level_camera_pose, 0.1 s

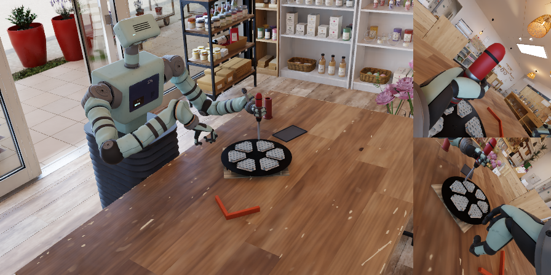R -60 842 1476, 0 100 0, 97 0 22, 18, tips 14 18 91, 14 60 92, 5 36 62. L 150 812 1657, -46 -7 -89, -89 4 46, 0, tips 30 -55 85, 17 -30 60, 4 -29 59. Base. Camera 1007, -3 48 88, 100 7 0
R485710619500600500597500522018t500500500i500500500m500500500 L538703664454493411411504546000t500500500i500500500m500500500 B500500500

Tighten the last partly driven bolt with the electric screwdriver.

L538703664454494411411504546000t499497498i501492486m501491489
